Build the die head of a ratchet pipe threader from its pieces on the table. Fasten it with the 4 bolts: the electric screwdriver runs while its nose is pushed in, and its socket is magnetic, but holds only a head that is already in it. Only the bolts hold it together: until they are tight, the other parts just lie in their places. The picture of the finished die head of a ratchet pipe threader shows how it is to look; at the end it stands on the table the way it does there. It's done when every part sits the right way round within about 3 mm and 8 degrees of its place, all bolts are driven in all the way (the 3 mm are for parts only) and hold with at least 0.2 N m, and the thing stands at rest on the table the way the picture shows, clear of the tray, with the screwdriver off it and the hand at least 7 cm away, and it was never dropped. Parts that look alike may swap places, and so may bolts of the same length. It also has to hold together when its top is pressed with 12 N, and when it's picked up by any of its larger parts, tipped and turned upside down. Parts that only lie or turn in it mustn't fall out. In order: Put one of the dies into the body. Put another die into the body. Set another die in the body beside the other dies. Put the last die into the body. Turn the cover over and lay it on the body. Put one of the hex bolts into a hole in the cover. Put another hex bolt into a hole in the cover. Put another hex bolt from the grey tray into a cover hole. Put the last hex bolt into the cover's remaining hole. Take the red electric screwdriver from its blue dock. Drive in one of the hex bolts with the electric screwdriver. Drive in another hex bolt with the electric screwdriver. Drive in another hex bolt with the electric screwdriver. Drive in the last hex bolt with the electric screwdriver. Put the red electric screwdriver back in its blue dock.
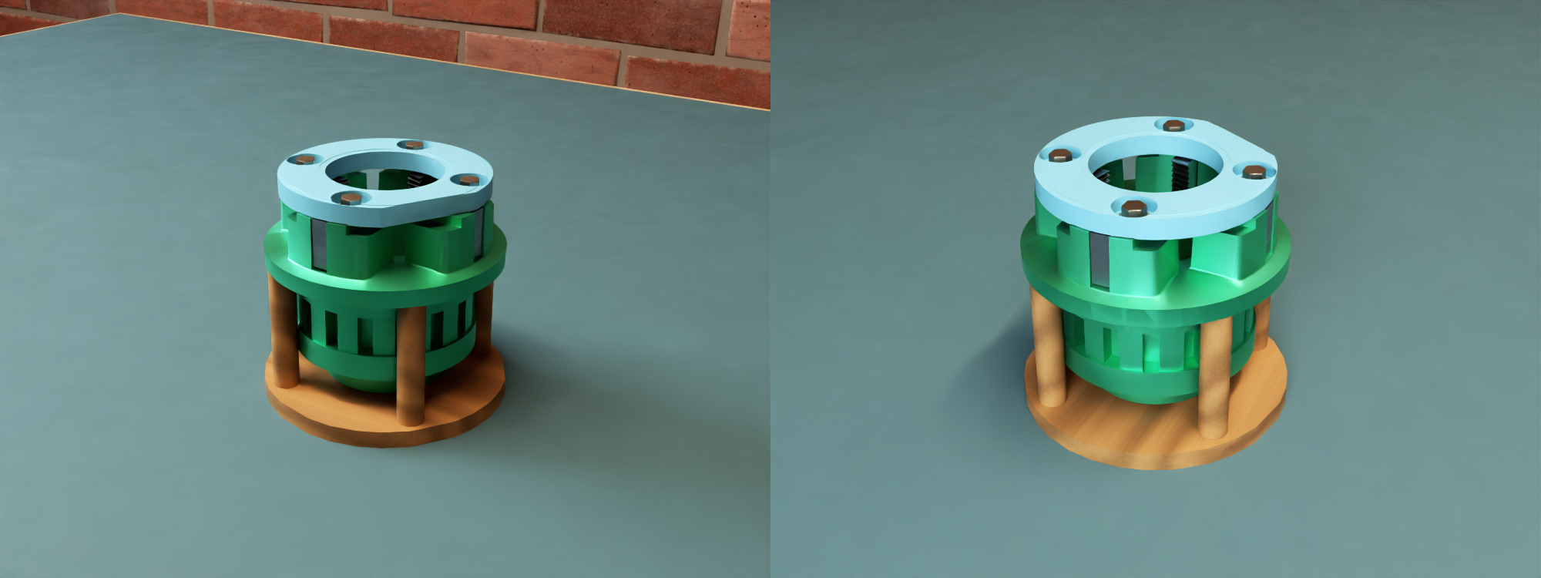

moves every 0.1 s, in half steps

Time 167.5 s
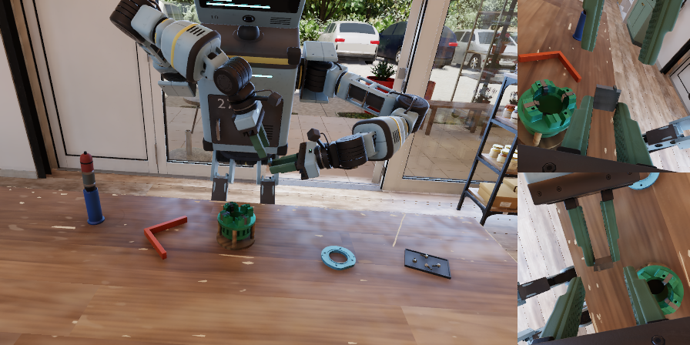C526 R509586461541591512485520403042e423509487 L515599463410537524517479596022e619566503

R506508500
L500498500
hold
hold
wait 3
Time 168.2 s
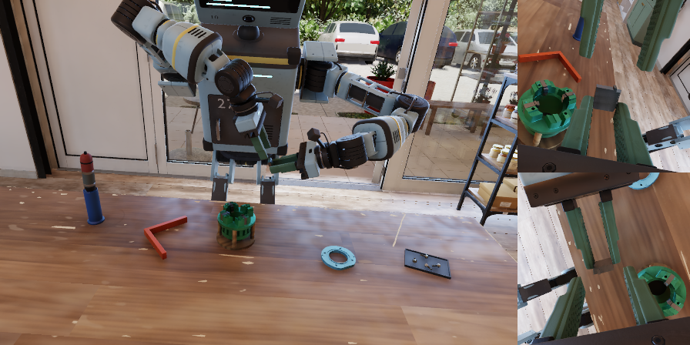C526 R510587461541590513483521404042e424510487 L515598463410537524517479596022e619566503

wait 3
R500502502
hold
R502506502500498500500
R506512502498496498500
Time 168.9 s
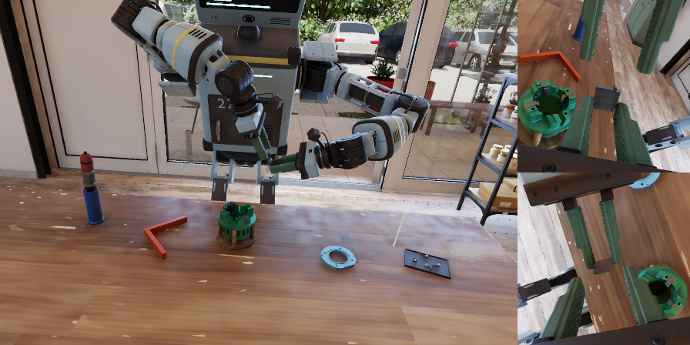C526 R510588462541590513484521404042e424510487 L515598463410537524517479596022e619566503

R510520502498496498500
R512524504500496498500
R512524504
R510522504500498500500
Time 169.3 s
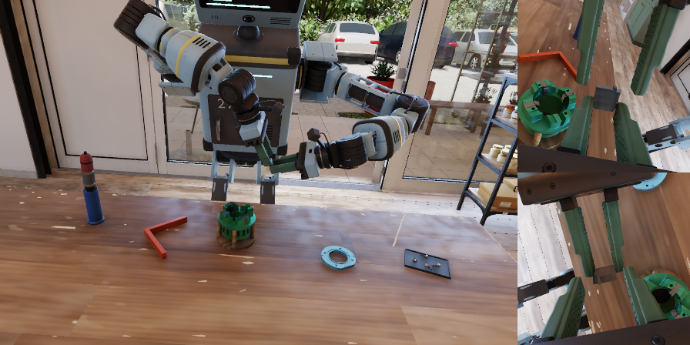C526 R513593462541590514487521403042e426513485 L515599463410537524517479596022e619566503

R508516502
R506510500
hold
hold
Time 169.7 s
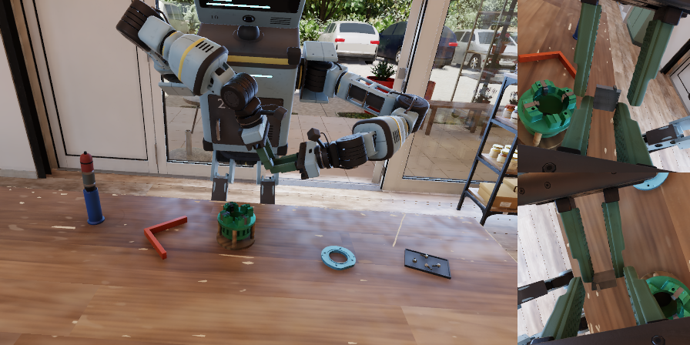C526 R514595463541590514487521403042e427514485 L515598463410537524517479596022e619566503

R500500500500500500460
R500500500500500500460
R500500500500500500462
hold
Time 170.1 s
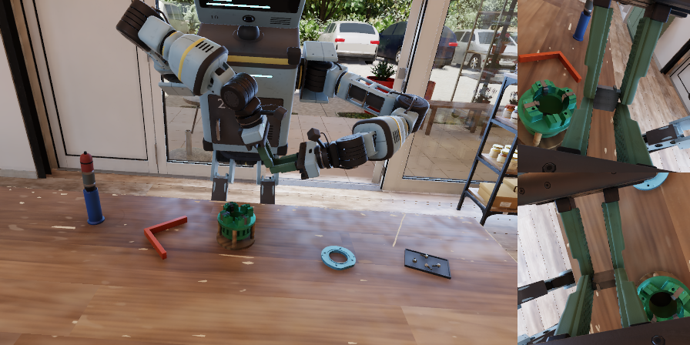C526 R514595463541590514487521403024e427514485 L515598463410537524517479596022e619566503

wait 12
L500500500500500500514
hold
hold
hold
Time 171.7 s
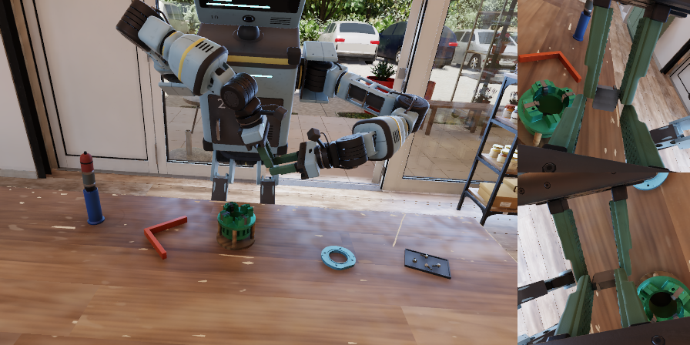C526 R514595462541590514487521403024e427514485 L515599463410537524517479596036e619566503

hold
R500498500 L504500498
R496494500498498500500 L510496496
R492486498496494500500 L524492494
R488484496494484502500 L540494488496502494507
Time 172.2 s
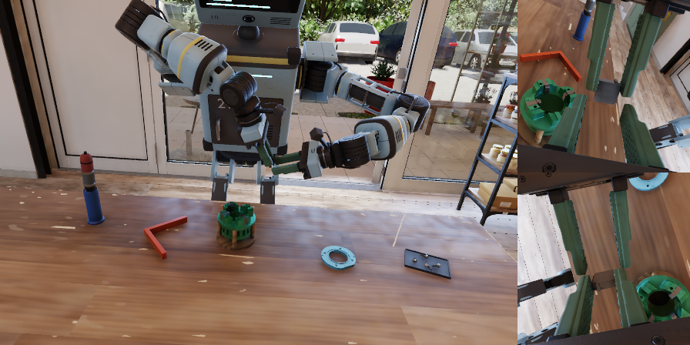C526 R513594462541590513489519403024e426513485 L517598463410537524517479596036e620566504

R486494494488468504500 L554506479490502484500
R486508494484454504500 L562522467484504474516
R488520496482442506500 L568548459478508460500
R486526494480434506500 L573568451473512448516
